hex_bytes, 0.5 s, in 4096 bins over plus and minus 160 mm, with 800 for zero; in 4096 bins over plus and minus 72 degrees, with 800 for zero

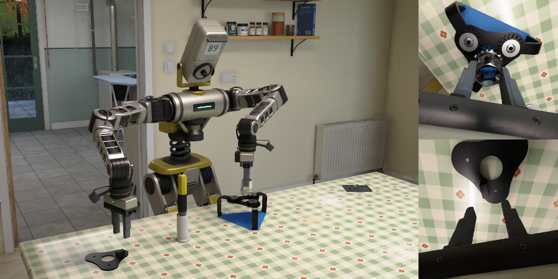R -272 619 1385, 0 100 1, -75 0 67, 40. L 143 553 1693, 1 100 0, -13 0 -99, 35. Base. Camera 703, 0 23 97, 100 0 0

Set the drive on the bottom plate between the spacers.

86B7CE8D8800800811A23800800800800800800FFF800800800
